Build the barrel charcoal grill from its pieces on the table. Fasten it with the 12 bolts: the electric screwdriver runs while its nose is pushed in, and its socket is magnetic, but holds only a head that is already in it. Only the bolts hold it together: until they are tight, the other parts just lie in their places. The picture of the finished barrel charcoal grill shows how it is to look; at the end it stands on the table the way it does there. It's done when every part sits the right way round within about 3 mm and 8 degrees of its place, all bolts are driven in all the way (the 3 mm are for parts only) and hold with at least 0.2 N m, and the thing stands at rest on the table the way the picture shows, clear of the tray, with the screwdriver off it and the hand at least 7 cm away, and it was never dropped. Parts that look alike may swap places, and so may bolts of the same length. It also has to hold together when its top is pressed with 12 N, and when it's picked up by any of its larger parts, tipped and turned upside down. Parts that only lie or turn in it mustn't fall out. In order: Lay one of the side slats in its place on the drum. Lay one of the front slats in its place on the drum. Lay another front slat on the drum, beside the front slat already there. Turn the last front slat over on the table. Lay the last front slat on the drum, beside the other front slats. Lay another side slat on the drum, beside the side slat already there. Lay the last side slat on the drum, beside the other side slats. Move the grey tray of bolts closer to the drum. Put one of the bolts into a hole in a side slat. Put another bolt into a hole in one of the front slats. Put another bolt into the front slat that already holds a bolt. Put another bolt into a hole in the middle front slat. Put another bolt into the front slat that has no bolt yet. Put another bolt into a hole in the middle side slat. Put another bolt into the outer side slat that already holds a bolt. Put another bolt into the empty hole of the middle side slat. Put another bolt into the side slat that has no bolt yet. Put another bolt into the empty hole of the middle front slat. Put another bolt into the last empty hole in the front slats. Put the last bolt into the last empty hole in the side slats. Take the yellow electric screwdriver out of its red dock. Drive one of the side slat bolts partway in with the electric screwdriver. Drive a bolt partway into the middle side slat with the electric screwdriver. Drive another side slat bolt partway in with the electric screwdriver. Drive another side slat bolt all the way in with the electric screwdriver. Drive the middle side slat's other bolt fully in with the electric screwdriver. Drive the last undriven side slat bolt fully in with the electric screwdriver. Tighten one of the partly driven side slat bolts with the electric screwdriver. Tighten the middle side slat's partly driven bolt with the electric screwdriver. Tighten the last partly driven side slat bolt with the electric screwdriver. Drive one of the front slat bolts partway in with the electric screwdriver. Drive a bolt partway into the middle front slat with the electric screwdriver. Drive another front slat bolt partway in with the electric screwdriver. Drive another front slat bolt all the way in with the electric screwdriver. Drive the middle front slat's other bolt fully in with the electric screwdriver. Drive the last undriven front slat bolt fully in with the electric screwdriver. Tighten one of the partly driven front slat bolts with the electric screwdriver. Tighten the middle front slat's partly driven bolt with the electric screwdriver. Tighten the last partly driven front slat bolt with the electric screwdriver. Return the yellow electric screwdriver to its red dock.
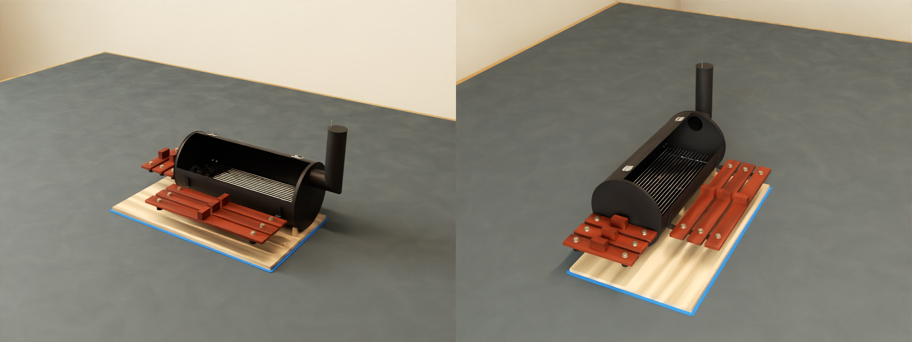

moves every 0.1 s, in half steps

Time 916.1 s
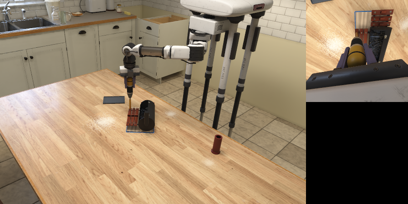C530 R475673592500600500598500519036e562608570

R502498502
R500500500
hold
R500500500
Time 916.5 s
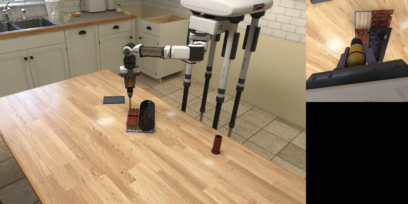C530 R475673592500600500598500519036e562608570

hold
hold
R500500500
hold
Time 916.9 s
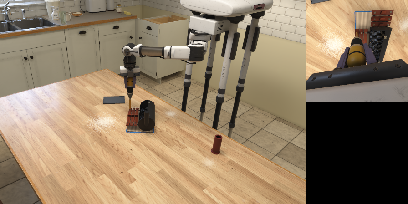C530 R475673592500600500598500519036e562608570

hold
hold
hold
hold
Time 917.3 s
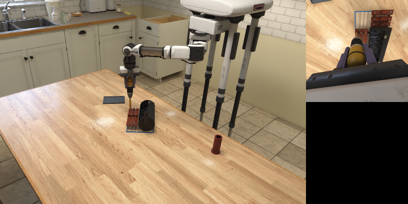C530 R475673592500600500598500520036e562608570

hold
R500502500
R500504502
R500506502
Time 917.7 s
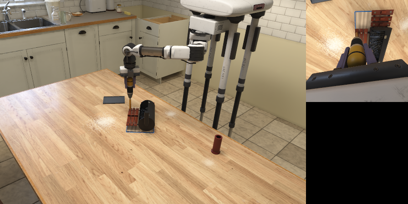C530 R475674592500600500598500520036e562608570

R500508500
R500508500
hold
R498506498
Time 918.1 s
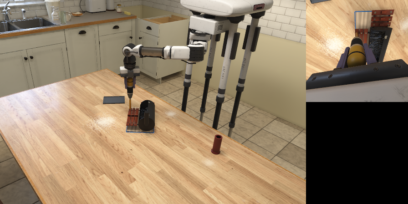C530 R475674592500600500598500520036e562609570

R500506498
hold
R502506500
R502506500
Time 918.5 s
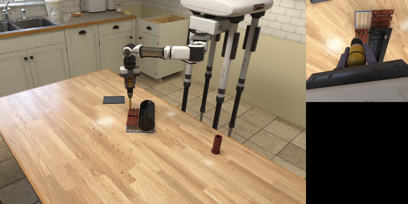C530 R475674592500600500598500519036e562609570

R502506502
hold
R500506502
R498506502
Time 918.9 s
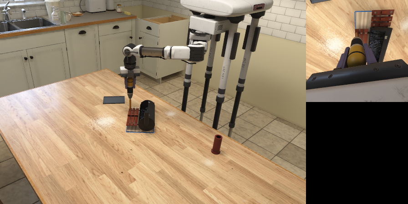C530 R475674592500600500598500520036e562609570

R498506500
hold
hold
R500504500
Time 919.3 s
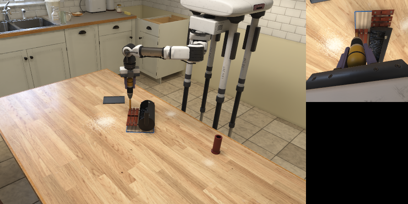C530 R475674592500600500598500520036e562609570

hold
hold
hold
hold
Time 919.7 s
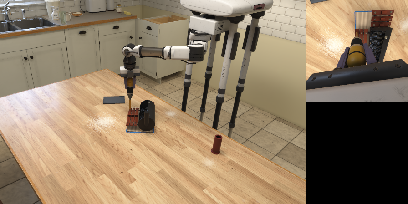C530 R475674592500600500598500520036e562609570

hold
hold
hold
hold
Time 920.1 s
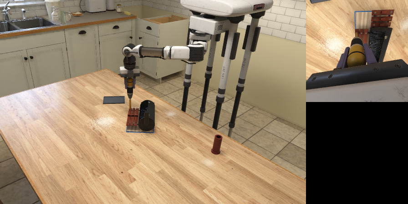C530 R475674592500600500598500520036e562609570

hold
hold
R500500500
R500498500
R502498500
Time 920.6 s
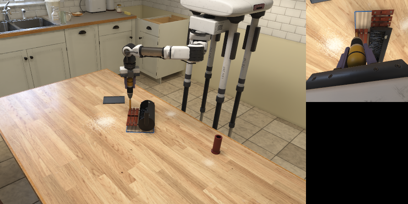C530 R475674592500600500598500520036e562609570

hold
hold
hold
hold
hold
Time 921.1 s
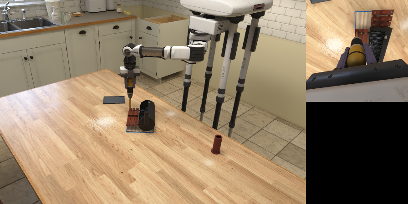C530 R475674592500600500598500520036e562609570

hold
hold
hold
hold
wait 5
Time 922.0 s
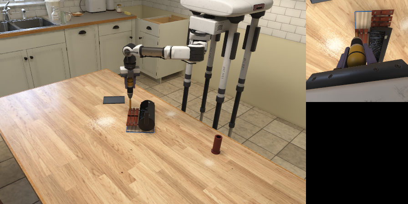C530 R475674592500600500598500520036e562609570

hold
hold
hold
hold
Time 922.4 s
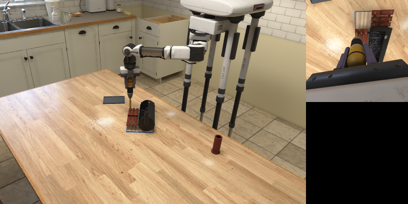C530 R475674592500600500598500520036e562609570

hold
hold
hold
hold
hold
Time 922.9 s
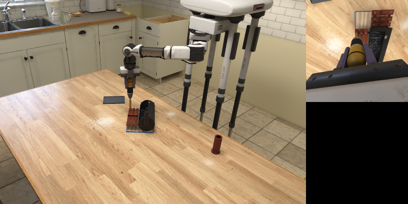C530 R475674592500600500598500520036e562609570

hold
hold
hold
hold
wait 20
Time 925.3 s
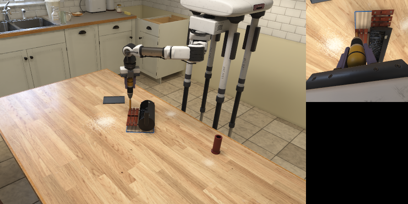C530 R475674592500600500598500520036e562609570

hold
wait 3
R500494500
R500488500
R500482500
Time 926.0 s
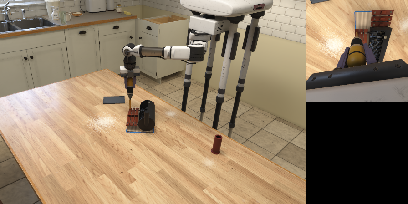C530 R475673592500600500598500520036e562608570

R500482502
R499480490
R498468470
R498464444
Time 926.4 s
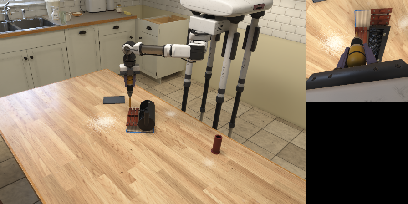C530 R475669589500600500598500519036e563606570

R498476417
R498490399
R499496393
R497502395
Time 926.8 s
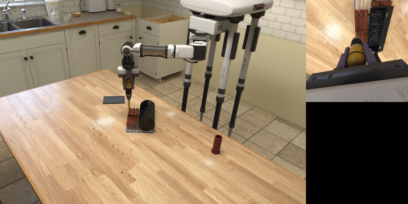C530 R474666572500600501598499520036e565607569

R498510399
R499518419
R499524452
R499522480
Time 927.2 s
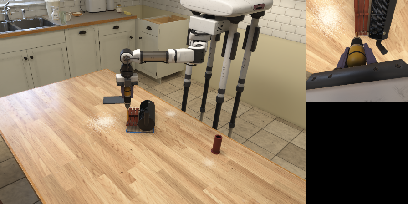C530 R474669553500600501598500520036e563611569

hold
hold
hold
hold
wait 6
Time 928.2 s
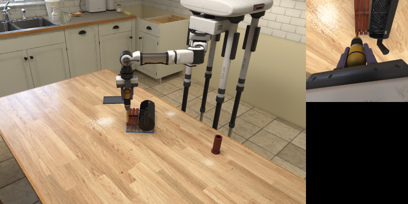C530 R474671552500600500598500519036e563612569

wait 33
R501500504
R501502510
R503502510
R503502506
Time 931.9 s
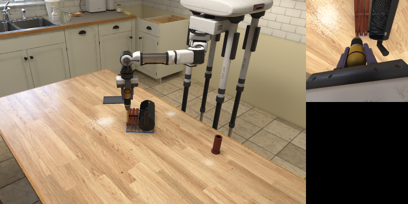C530 R474672553500600500598500519036e563612569

R501504504
R500504502
R500500500
R500498498
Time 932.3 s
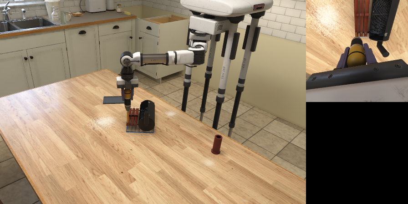C530 R474673554500600500598500519036e563612569

R500498498
hold
R502498500498500500500
R502498502
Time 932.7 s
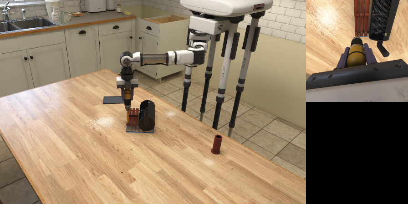C530 R474673553500600500598500519036e563612569

R502498502
R500498502
R498498502
R498498500500498500500
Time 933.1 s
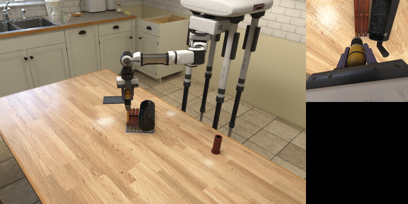C530 R475673554500600500598500520036e564612569

R500498498500486500500
R502498498500472500500
R502498500500464500500
R502498500500460500500
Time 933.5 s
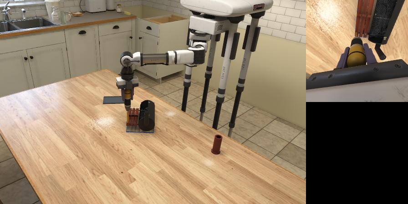C530 R475673554500600500593500536036e564612569

R500498500498460500500
R500498500498462500500
R502498500500462500500
R502496498500462500500
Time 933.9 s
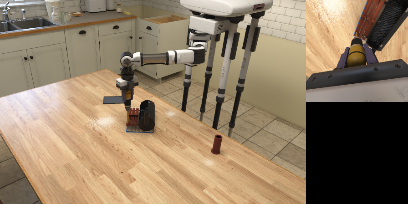C530 R475673554500600500579500561036e564611569

R502496500498462500500
R500496500498462500500
R500496500500462500500
R500496500500460500500
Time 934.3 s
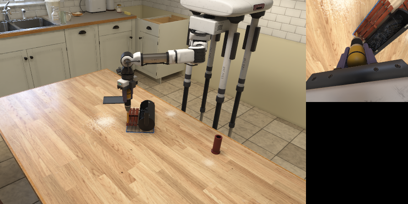C530 R475673554500600500561500579036e564610569

R502498502498460500500
R502498502498462500500
R500498500500462500500
R500498500500464500500
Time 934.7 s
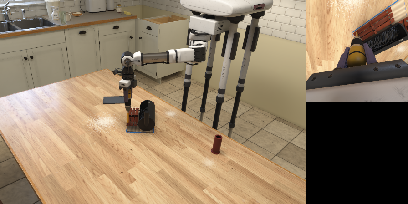C530 R475673554500600500532500595036e564609569

R500496500498476500500
R500496500
hold
R498498500
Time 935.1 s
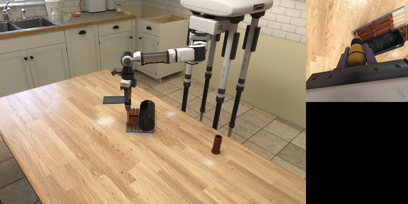C530 R475673554500600500522500598036e564609569

hold
hold
R500498498
R500500498
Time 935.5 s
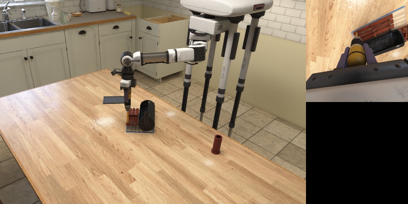C530 R475673554500600500522500597036e564609569

hold
R500500500
hold
hold
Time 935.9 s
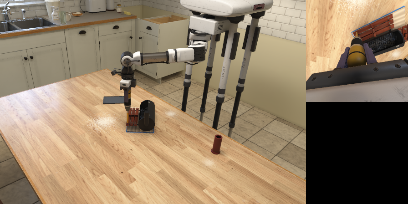C530 R475673554500600500522500597036e564609569

hold
hold
hold
hold
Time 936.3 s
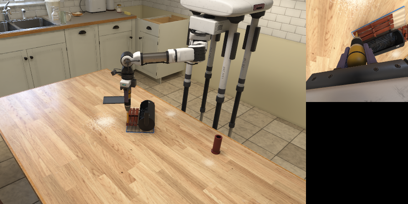C530 R475673554500600500522500597036e564609569

R500498500
hold
R498498498
hold
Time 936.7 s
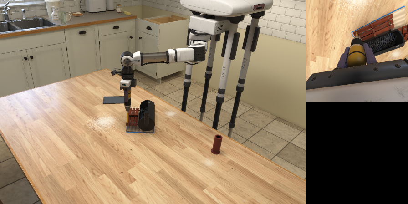C530 R475673554500600500522500597036e564609569

hold
R502498498
R502498500
R504498501
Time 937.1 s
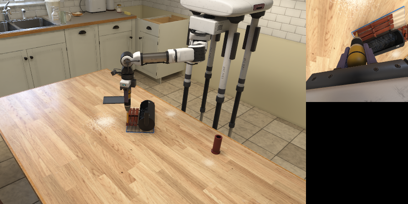C530 R475673554500600500522500597036e564609569

R502498502
R500498502
R498498502
R496498503
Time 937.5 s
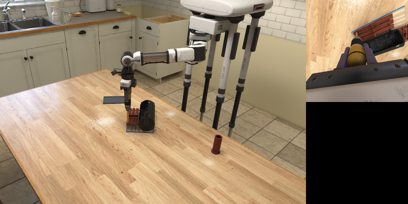C530 R475673554500600499522501597036e564609569

R496500501
hold
R498498498
R497498496
